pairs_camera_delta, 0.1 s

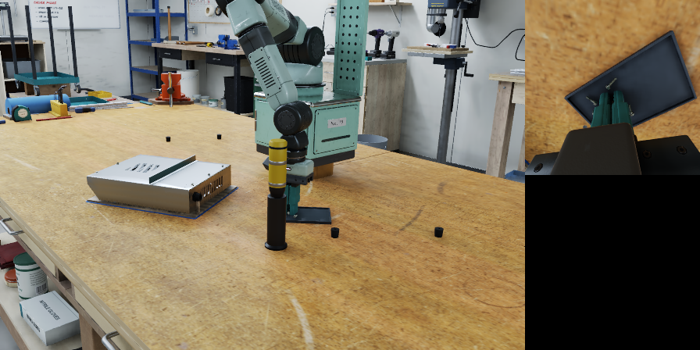R 68 82 1263, -1 96 29, 89 14 -43, 6. Camera 1217, 1 -96 -29

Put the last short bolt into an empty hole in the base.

position x=+0 y=-7 z=-2 grip=-6
